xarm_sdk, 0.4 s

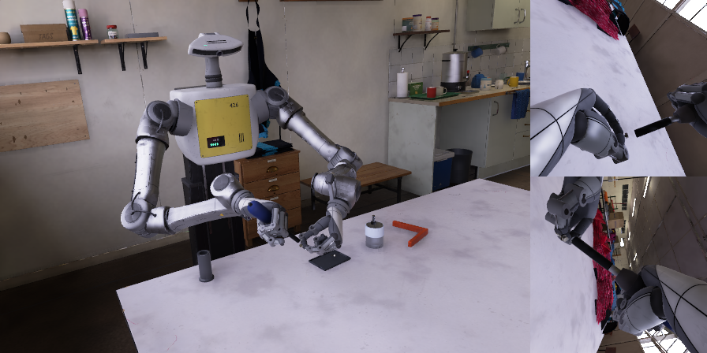R 785 -158 982, 75 -30 -59, 59 72 38, 0, tips 22 64 115, 22 41 72, 6 41 72, -10 34 69. L 714 -39 917, -20 -90 -38, -94 6 34, 0, tips 19 -45 122, 21 -57 123, 7 -49 68, -11 -47 61. Base. Camera 1563 -560 1427, -86 42 -29, 46 88 -7
right.set_servo_cartesian([785.0, -158.3, 981.7, 146.9, 45.6, 115.8])
right.set_gripper_position(0)
right.move_thumb(22.5, 64.1, 115.4)
right.move_index(21.6, 41.5, 72.2)
right.move_middle(6.1, 40.9, 71.9)
right.move_ring(-10.2, 34.4, 69.3)
left.set_servo_cartesian([713.7, -39.0, 916.7, 138.2, -59.5, -56.3])
left.set_gripper_position(0)
left.move_thumb(18.8, -45.2, 121.8)
left.move_index(20.6, -57.2, 122.8)
left.move_middle(7.3, -48.8, 67.8)
left.move_ring(-10.7, -46.6, 60.7)
base.move(0.0, 0.0, 0.0)

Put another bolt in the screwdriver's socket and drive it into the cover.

right.set_servo_cartesian([784.7, -159.2, 971.0, 146.1, 44.9, 113.9])
right.move_thumb(23.8, 71.3, 110.8)
right.move_index(22.5, 46.5, 62.2)
right.move_middle(6.5, 48.9, 61.9)
right.move_ring(-11.4, 45.5, 56.4)
left.set_servo_cartesian([713.6, -38.7, 917.7, 138.3, -59.4, -56.3])
left.move_thumb(19.8, -52.1, 118.8)
left.move_index(21.5, -49.9, 118.2)
base.move(0.1, -0.1, 0.0)
